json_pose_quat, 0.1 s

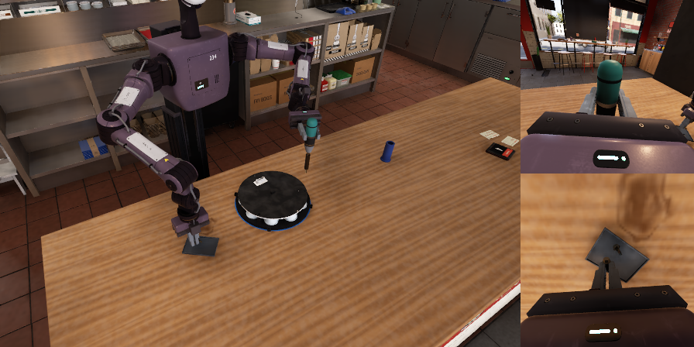R 539 -411 43, 2 -2 -100, 21 98 -2, 5. L 655 38 317, 80 -60 -9, -60 -80 1, 36. Base. Camera 1197 -748 928, -55 54 -64, 70 71 0
{"right": {"position": [0.539, -0.411, 0.043], "rotation": [0.011, 0.104, 0.994, -0.010], "gripper": 0.005}, "left": {"position": [0.655, 0.038, 0.317], "rotation": [0.215, 0.702, -0.230, 0.639], "gripper": 0.036}, "base": [0.000, 0.000, 0.000]}

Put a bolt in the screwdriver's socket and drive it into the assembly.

{"right": {"position": [0.542, -0.396, 0.060], "rotation": [0.038, 0.038, 0.998, -0.027], "gripper": 0.000}, "left": {"position": [0.655, 0.038, 0.319], "rotation": [0.215, 0.701, -0.230, 0.640], "gripper": 0.001}}
